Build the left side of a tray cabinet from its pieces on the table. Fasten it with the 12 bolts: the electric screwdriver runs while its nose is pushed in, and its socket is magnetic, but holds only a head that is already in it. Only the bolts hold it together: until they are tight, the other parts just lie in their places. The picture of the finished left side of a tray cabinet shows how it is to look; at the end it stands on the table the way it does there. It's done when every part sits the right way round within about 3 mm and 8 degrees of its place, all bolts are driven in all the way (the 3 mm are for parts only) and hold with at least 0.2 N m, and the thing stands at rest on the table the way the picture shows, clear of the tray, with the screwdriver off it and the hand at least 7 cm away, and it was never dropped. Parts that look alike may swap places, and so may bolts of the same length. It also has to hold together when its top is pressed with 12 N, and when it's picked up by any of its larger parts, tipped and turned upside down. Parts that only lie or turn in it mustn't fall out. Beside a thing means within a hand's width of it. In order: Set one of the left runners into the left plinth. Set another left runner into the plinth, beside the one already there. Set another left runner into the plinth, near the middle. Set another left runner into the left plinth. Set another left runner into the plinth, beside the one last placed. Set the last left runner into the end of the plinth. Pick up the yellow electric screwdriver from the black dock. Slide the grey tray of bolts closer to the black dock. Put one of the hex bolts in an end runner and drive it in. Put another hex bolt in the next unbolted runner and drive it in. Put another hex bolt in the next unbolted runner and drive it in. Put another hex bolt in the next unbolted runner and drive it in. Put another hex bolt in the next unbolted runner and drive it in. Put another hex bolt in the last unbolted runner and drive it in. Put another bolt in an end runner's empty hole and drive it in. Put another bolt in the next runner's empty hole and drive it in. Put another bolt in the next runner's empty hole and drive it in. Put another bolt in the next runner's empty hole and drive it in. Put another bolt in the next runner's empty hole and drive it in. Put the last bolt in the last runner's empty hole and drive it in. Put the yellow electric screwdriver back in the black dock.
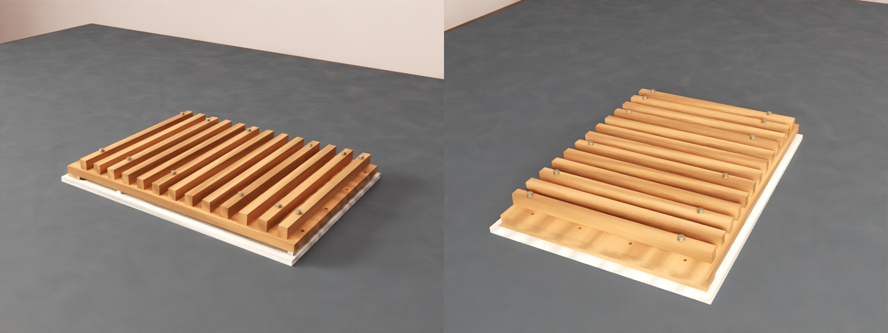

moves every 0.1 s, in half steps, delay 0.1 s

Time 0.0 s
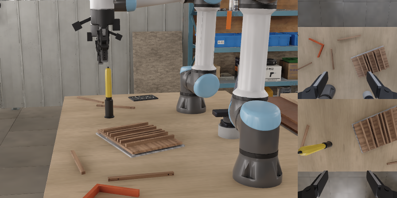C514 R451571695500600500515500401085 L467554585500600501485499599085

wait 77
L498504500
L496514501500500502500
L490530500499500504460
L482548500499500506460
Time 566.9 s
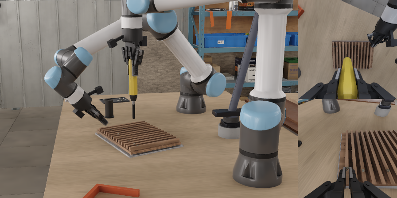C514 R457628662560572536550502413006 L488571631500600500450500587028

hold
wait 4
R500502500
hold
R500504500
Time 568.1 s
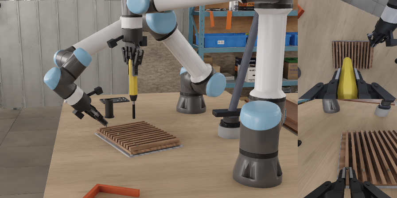C514 R456628662560571536550501413006 L488571631500600500450500587028

R500502500
R500504500
hold
hold
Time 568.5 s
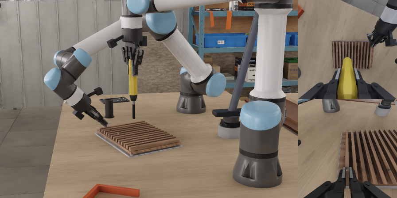C514 R457629662560571536550501413006 L488571631500600500450500587028

R500500500
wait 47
R500500500500500500506
hold
hold
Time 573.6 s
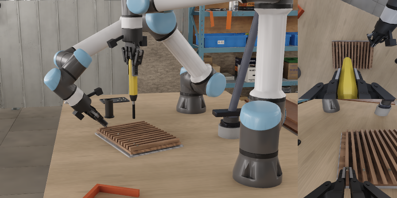C514 R457629662560571536550501413009 L488571631500600500450500587028

hold
hold
hold
L498498500
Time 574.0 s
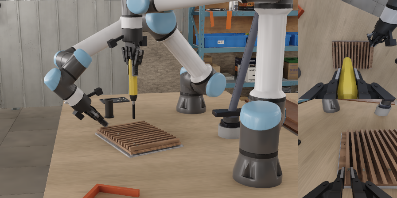C514 R457629662560571536550501413012 L488571631500600500450500587028

R500498500 L488500500
R500494500 L475502499
R500484500 L456506496
R501474504502502502500 L436508496
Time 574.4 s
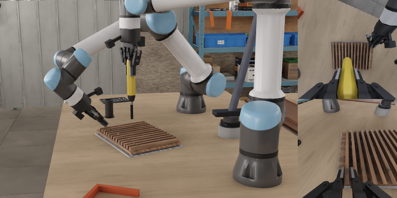C514 R457629662560571536550501413012 L485572631500600500450500587028

R498468519503504506500 L420510497
R495466538506508509500 L413510501
R493474560509512515500 L418512508
R491482581512516520500 L428516518
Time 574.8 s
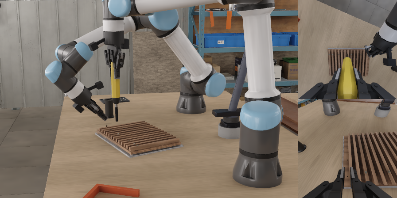C514 R456622666559573535547505412012 L469574630500600500450500587028

R490486594514520522500 L446516539
R487486600515522524500 L464514558
R485488603515522526500 L478512576
R486488605513522526500 L489512588
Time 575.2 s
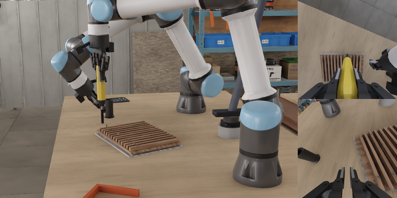C514 R454619686552578535531520407012 L457578638500600500450500587028

R486486605513522526500 L495512589
R486484605513522526500 L497510578
R488486604513524526500 L497508560
R489486602511524526500 L499504537
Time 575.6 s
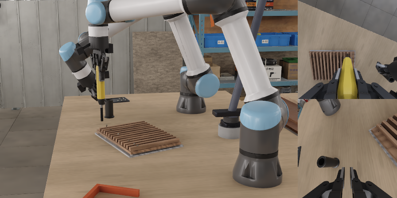C514 R451616709543584534509533406012 L455581656500600499450501587028

R488486604511524526500 L500502520
R484488605511524526500
R482492605509524525500 L500498502502500500500
R485496601509524525500 L500496500
